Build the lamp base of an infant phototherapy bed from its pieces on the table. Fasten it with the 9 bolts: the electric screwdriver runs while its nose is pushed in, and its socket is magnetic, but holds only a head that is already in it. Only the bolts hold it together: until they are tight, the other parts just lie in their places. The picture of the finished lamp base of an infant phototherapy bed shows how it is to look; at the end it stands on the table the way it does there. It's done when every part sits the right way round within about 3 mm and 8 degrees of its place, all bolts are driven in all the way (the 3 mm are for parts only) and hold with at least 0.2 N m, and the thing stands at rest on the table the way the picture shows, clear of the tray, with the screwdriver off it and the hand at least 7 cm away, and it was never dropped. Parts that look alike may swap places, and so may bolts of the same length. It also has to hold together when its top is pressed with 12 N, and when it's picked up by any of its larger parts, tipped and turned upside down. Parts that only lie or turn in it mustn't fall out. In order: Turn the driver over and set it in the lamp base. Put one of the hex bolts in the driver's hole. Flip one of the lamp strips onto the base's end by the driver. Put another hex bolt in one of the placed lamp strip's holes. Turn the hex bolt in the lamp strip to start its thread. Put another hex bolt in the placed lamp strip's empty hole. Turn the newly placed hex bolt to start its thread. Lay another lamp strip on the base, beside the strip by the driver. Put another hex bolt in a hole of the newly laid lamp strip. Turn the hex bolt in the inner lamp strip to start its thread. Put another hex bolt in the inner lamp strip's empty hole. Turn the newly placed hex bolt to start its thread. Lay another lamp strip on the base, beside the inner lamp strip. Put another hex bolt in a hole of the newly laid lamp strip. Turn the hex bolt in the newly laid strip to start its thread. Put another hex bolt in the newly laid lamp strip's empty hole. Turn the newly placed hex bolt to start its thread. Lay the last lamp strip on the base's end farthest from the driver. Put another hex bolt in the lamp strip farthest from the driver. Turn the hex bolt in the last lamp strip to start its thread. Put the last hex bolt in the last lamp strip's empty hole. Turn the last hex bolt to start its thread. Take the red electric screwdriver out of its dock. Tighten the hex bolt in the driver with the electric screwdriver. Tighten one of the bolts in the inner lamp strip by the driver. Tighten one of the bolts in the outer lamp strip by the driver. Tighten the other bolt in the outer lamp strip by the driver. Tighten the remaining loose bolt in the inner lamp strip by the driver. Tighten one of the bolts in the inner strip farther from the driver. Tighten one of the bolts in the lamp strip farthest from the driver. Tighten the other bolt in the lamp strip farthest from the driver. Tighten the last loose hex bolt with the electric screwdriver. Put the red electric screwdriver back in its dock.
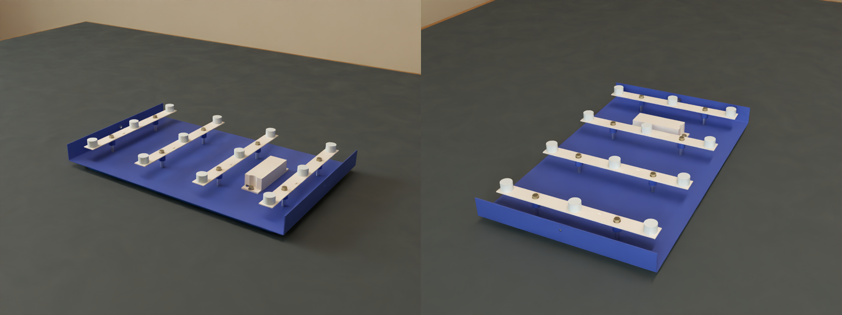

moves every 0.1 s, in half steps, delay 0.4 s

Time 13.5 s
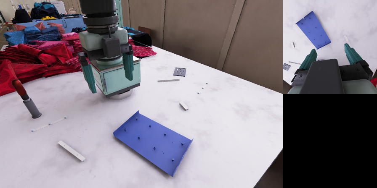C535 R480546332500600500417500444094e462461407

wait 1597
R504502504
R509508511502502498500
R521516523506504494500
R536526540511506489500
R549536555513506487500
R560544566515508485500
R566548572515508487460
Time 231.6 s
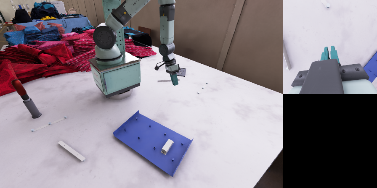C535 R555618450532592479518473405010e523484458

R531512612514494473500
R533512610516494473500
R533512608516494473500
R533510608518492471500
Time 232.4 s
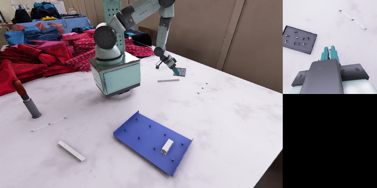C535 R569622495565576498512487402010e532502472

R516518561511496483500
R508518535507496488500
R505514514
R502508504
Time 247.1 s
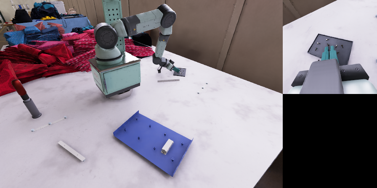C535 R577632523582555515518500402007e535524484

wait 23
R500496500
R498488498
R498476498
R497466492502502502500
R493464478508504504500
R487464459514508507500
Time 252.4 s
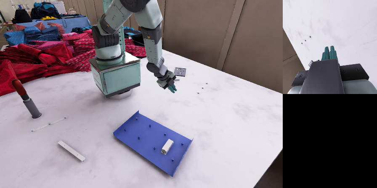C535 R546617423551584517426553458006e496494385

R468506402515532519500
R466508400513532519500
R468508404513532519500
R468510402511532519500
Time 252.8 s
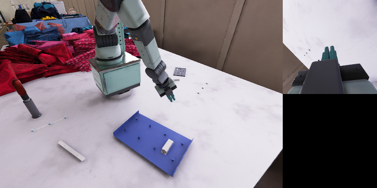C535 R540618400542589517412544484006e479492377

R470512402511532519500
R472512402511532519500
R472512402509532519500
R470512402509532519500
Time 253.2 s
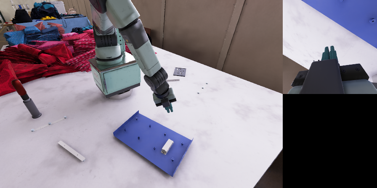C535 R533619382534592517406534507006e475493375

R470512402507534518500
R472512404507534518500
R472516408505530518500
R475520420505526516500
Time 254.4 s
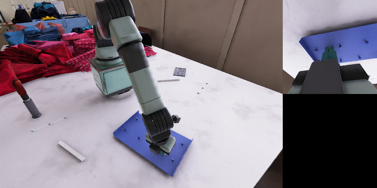C535 R518629332514597518421500561006e482512368

hold
hold
hold
hold
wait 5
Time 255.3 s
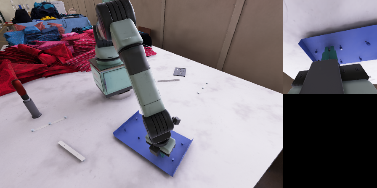C535 R518630332513597518421499561006e482513368

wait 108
R500502500
R502504500
hold
hold
hold
hold
hold
hold
hold
hold
hold
hold
hold
hold
hold
hold
hold
hold
hold
hold
hold
hold
hold
hold
hold
hold
hold
hold
hold
hold
hold
hold
hold
hold
hold
hold
hold
hold
hold
R500502500
R500506500
R500508500
R500506500
R500504500
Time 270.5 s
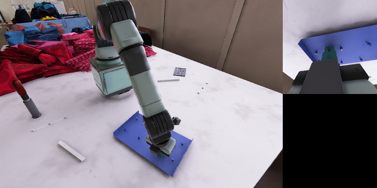C535 R519631332513597518421499561006e482513368

R500504500
R500504500
R500504500
R500504500
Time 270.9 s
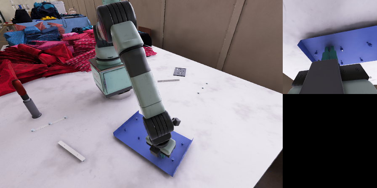C535 R519632332513597518421499561006e482514368

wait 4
Re510502503
hold
hold
hold
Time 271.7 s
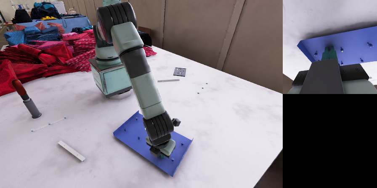C535 R519632332513597518421499561006e482515368

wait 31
R498504502
hold
hold
hold
hold
hold
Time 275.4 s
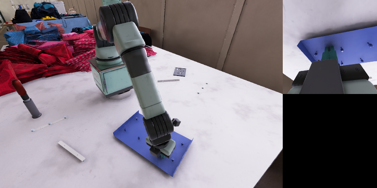C535 R519632332514597518421500561006e484514368

R500504502
hold
R502504500
hold
R500504500
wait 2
R498504500
hold
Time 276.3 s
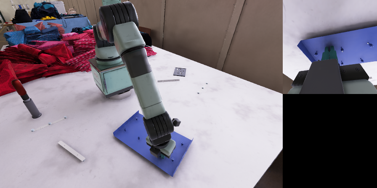C535 R519632332514597518421500561006e484514368

hold
hold
R498502502500500500505
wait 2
R500504500
hold
R500500500
R500494500
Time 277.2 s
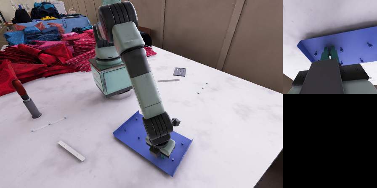C535 R519632332514597518421500561011e483514368

R500490500
R500488500
R500484500
R500480498
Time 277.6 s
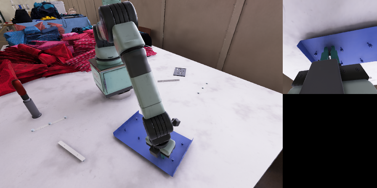C535 R518632332514597518421500561011e483514368

R500486498
R500494500
hold
hold
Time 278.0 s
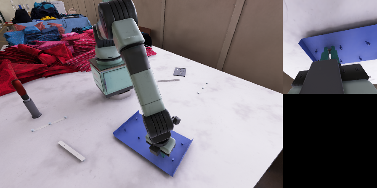C535 R519629332514597518421500561011e483512369

Re533498514
hold
hold
hold
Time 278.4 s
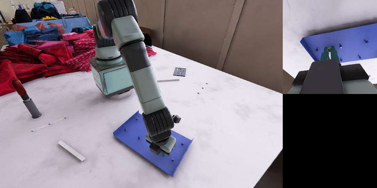C535 R519628332514597518421500561011e483511369

hold
hold
hold
hold
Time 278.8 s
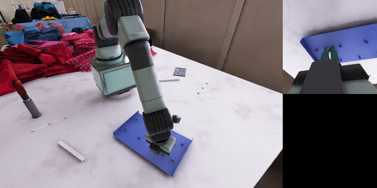C535 R518628332514597518421500561011e487511371

hold
hold
hold
hold
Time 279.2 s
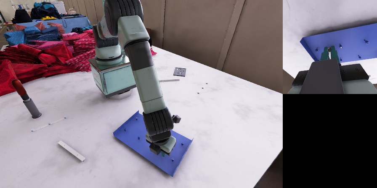C535 R519628332514597518421500561011e487511371

hold
hold
hold
hold
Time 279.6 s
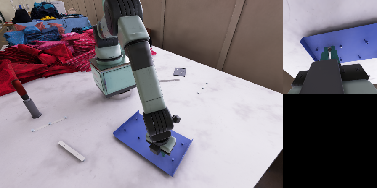C535 R519628332514597518421500561011e487511371

hold
hold
hold
hold
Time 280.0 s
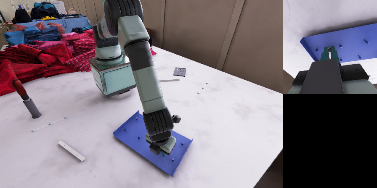C535 R519628332514597518421500561011e487511371

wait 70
R500498500
R498492500
R498480498
R498468498
R491460491502504506500
R479458485505510514500
R460466469508520525500
R441480458510528537516
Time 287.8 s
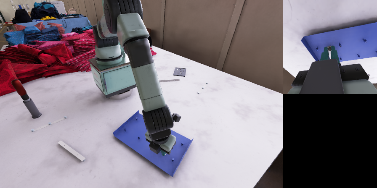C535 R518625332514597518421500561011e487509372

R425490453509534547500
R417494455509538553500
R410498460506540557500
R406500464504540560500
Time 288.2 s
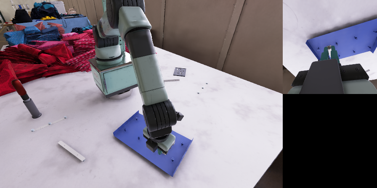C535 R512618327504598521428488568011e488507373

R405500474500538560500
R405502482496536560500
R404504492492534560500
R402506502490534560500
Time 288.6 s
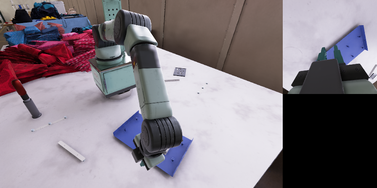C535 R493616318470590531464460584027e493525370

R401508512485532553500
R397514520481532547500
R400516528476532537500
R406518534472530526500
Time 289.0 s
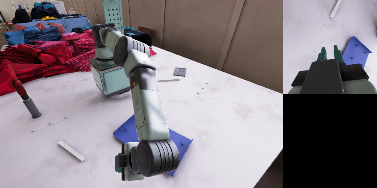C535 R476617315447577537499456590027e491539367

R411518541473528520500
R415520545475526518500
R427524544477522515500
R444524535481516511500
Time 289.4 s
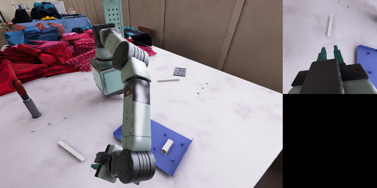C535 R455620320435564541532475591027e490543367

R462522524488510507500
R479518513
R496510504
R500504502500500500500
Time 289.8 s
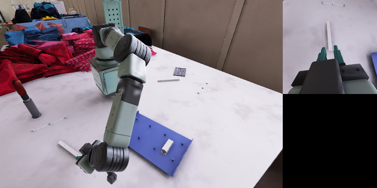C535 R439624328435564541549495587027e492538368

hold
R500500500
hold
hold
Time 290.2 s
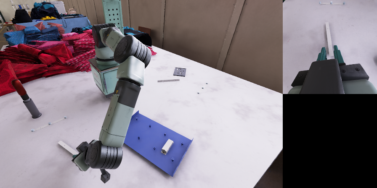C535 R435627331434564541552500585027e492539368

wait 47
R500504500
R500508500
R498510500
R498510500
R498510500
R500510502
R500510502
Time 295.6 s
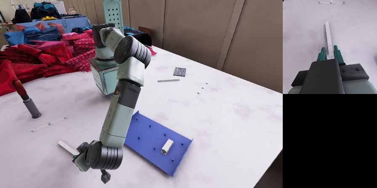C535 R435628331434564541552500585027e492540368

R500510500
R500510500
R500510500
R500510500
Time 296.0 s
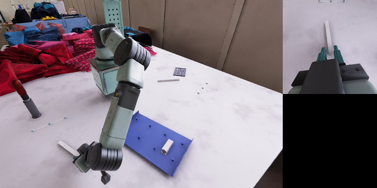C535 R435630331434564541552500585027e492541368

R500508500
hold
hold
hold
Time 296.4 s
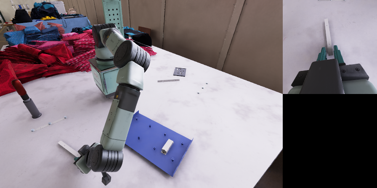C535 R435632331434564541552500585027e492543368

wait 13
R500500500500500500496
hold
hold
R500500500500500500496
hold
R500500500500500500496
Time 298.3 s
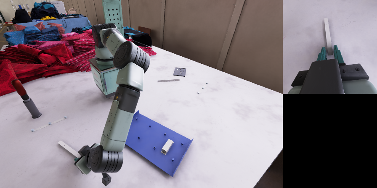C535 R435633331434564541552500585027e491544367

hold
R500500500500500500496
hold
hold
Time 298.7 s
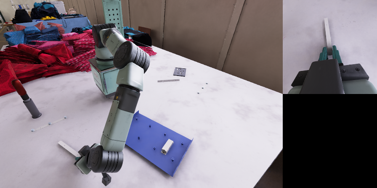C535 R435633331434564541552500585019e491544367

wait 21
R500496500
R498490498
R496476498504496496500
R496462500512488493500
R494452502525478488500
R492450503535468482500
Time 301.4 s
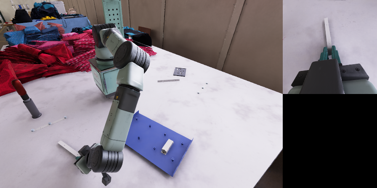C535 R435633331434564541552500585015e491544368

R486450503543462479500
R484452505550456475500
R484456505552456473500
R488460507552456473500
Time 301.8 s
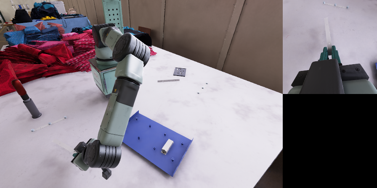C535 R433625331434563541542486590015e491537368

R486462505554456473500
R486466505554456473500
R488468503554458471500
R490470505554458471500
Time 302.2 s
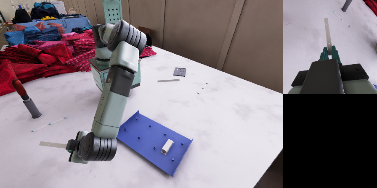C535 R430615332432561542509450586015e488528367

R488470507554458471500
R488472507554458471500
R490474507554460473500
R489478509556460471500
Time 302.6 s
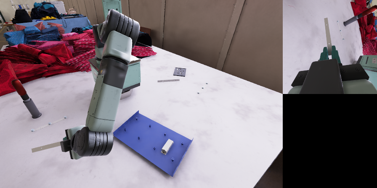C535 R428608333431558543473424559015e484521367

R489480509556460471500
R487482509556460471500
R489484509556460469500
R487486509556462469500
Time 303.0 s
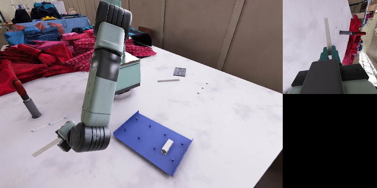C535 R425603335429555544446417515015e479515367

R489488509556462471500
R487488511556462471500
R489492511556464471500
R487496513556464469500
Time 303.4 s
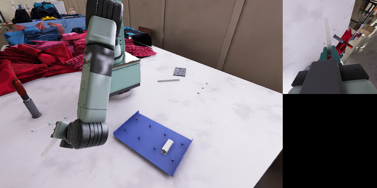C535 R423599336428552545432434467015e474511366

R491502509550470473500
R492506507541474479500e474500494
R502516500523482481500
R512524495507490480500
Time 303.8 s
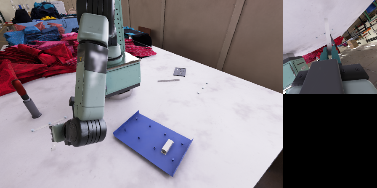C535 R421597339426549546436470429015e469508366

R529528484493496478500
R542530475484498471500
R550536471476500462500
R554542467473502454500
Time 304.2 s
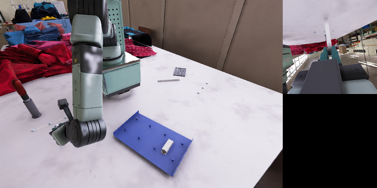C535 R421600339427551545447499415015e464508365

R554548467469502450500
R552554467467500448506
R548560473467500448500
R542562477467500448500
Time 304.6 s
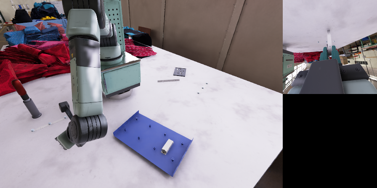C535 R429606334438569537448500415015e462505366

R531558482469500452500
R523550483473502458500
R517540487480502467500
R513532491484500473500
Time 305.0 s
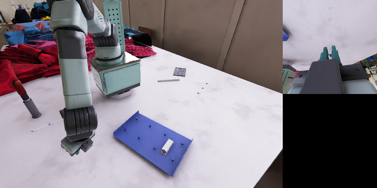C535 R440619328471594517448500415015e449500368

R508522495489500481500
R504514498493500490500
hold
R500502500498500498500
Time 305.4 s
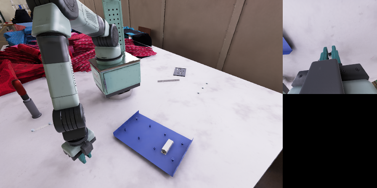C535 R444626325493600504447500415015e440501369

hold
hold
hold
hold
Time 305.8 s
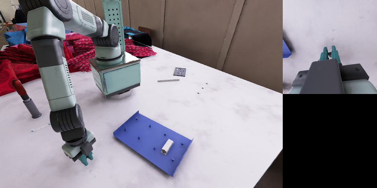C535 R445629325500600500448500415015e434502369

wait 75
R500500500500500500492
R500496500
R500492500
R500480500
R502468498500502500500
R512456497502508500500
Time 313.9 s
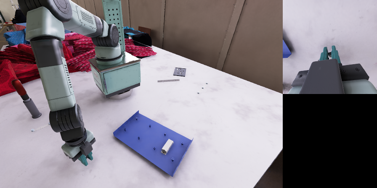C535 R444629325501600499447500415015e434502369

R528456498504518500500
R552462495506532500500
R570474494508546501500
R589486494510556503500
